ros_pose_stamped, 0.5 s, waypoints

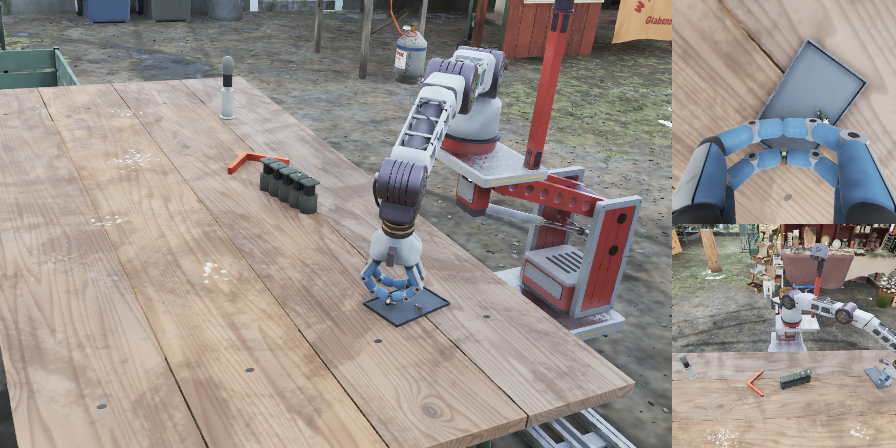R 828 527 795, -11 -12 -99, -74 67 0, 0, tips 18 -7 129, 18 5 129, -18 11 131, -18 -11 130. Base. Camera 1531 1578 1544, -43 -79 -44, -89 44 7
pose: {position: {x: 0.8283, y: 0.5265, z: 0.7948}, orientation: {x: 0.404, y: -0.911, z: 0.032, w: 0.072}}
gripper: {position: 0.0000}
thumb: {thumb_x: 0.0184, thumb_y: -0.0069, thumb_z: 0.1293}
index: {index_x: 0.0184, index_y: 0.0054, index_z: 0.1292}
middle: {middle_x: -0.0184, middle_y: 0.0108, middle_z: 0.1307}
ring: {ring_x: -0.0184, ring_y: -0.0114, ring_z: 0.1304}
base: {forward: 0.0000, left: 0.0000, turn_left: 0.000}

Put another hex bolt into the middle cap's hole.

pose: {position: {x: 0.8558, y: 0.3693, z: 0.8422}, orientation: {x: 0.183, y: -0.957, z: -0.039, w: 0.222}}
thumb: {thumb_x: 0.0184, thumb_y: -0.0049, thumb_z: 0.1280}
index: {index_x: 0.0184, index_y: 0.0016, index_z: 0.1270}
middle: {middle_x: -0.0184, middle_y: 0.0044, middle_z: 0.1275}
ring: {ring_x: -0.0184, ring_y: -0.0051, ring_z: 0.1269}
